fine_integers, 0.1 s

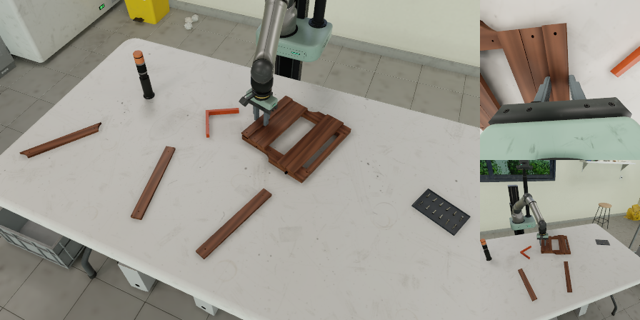R 657 161 803, 0 0 -100, -29 -96 0, 35. Base. Camera 1634 561 1849, -57 -29 -77, -42 91 -3
65706,16057,80301,-31053,4597,-63,3505,0,0,0

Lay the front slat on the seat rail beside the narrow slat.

65709,16060,80311,-31077,4600,-3,2212,0,-2,0
